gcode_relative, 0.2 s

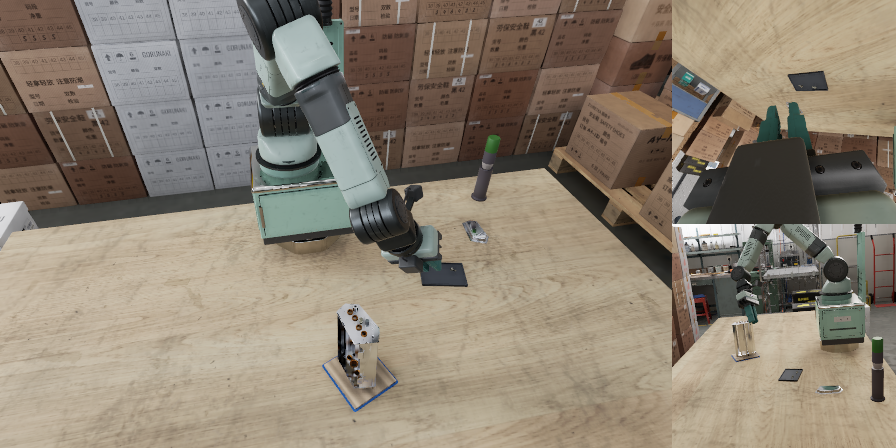R 385 206 219, -23 56 -79, -46 -78 -42, 14. Camera 904 -67 800, -75 13 -65, 18 98 -1

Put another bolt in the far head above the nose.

G91 G1 X-8.0 Y14.2 Z-6.3 A-2.4 B-3.2 C6.6 S13.8
